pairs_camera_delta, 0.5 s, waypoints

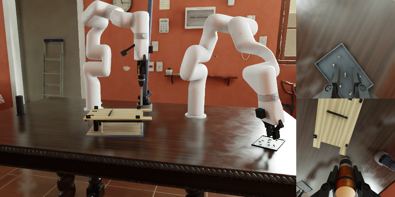R -34 -149 1246, -1 98 18, -30 -18 94, 34. L 525 142 1028, 25 94 24, 21 19 -96, 26. Camera 386, 1 -98 -19

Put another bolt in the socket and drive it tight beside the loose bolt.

R: position x=+0 y=-1 z=+0 rotation rx=+0.2 ry=+0.0 rz=+0.3 grip=-10 | L: position x=-6 y=+11 z=+3 grip=-17
